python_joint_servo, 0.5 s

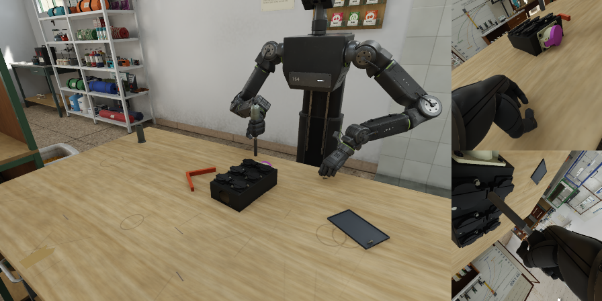R joints 20 27 -44 118 -9 -46 -51, 556 -71 215, 96 -26 -14, 23 95 -20, 0, tips 30 53 86, 17 30 58, 5 26 62, -7 23 59, -18 23 58. L joints -9 52 -30 121 32 -43 31, 365 179 20, -7 -24 -97, -95 32 -1, 4, tips 15 -27 90, 15 -51 92, 5 -37 62, -8 -34 55, -18 -33 50. Torso joints 751. Base. Camera 1338 426 577, -72 -55 -42, -59 81 -5
right.servo_j([0.351, 0.479, -0.761, 2.060, -0.160, -0.799, -0.896])
right.gripper.move(0.000)
right.move_thumb(0.030, 0.053, 0.086)
right.move_index(0.017, 0.030, 0.058)
right.move_middle(0.005, 0.026, 0.062)
right.move_ring(-0.007, 0.023, 0.059)
right.move_little(-0.018, 0.023, 0.058)
left.servo_j([-0.151, 0.904, -0.519, 2.111, 0.556, -0.750, 0.538])
left.gripper.move(0.004)
left.move_thumb(0.015, -0.027, 0.090)
left.move_index(0.015, -0.051, 0.092)
left.move_middle(0.005, -0.037, 0.062)
left.move_ring(-0.008, -0.034, 0.055)
left.move_little(-0.018, -0.033, 0.050)
torso.move(0.751)
base.move(0.000, 0.000, 0.000)

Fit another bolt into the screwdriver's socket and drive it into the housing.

right.servo_j([0.353, 0.480, -0.761, 2.064, -0.154, -0.804, -0.896])
right.move_thumb(0.029, 0.055, 0.085)
right.move_index(0.017, 0.037, 0.047)
right.move_middle(0.004, 0.039, 0.049)
right.move_ring(-0.009, 0.037, 0.045)
right.move_little(-0.019, 0.034, 0.036)
left.servo_j([0.291, 1.014, -0.867, 1.907, 1.359, -0.786, -0.506])
left.move_middle(0.005, -0.037, 0.063)
left.move_little(-0.017, -0.033, 0.049)
